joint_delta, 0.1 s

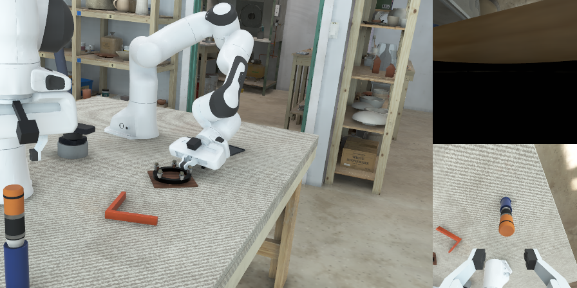R joints 15 -15 -57 138 -15 51 2, 411 -675 267, 0 0 -100, -54 -84 0, 52. L joints -38 62 59 139 51 20 29, 403 35 36, -25 -88 -41, 96 -27 0, 0. Camera 952 -1217 528, -32 90 -29, 93 36 9

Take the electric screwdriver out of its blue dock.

L503503496498500495498500
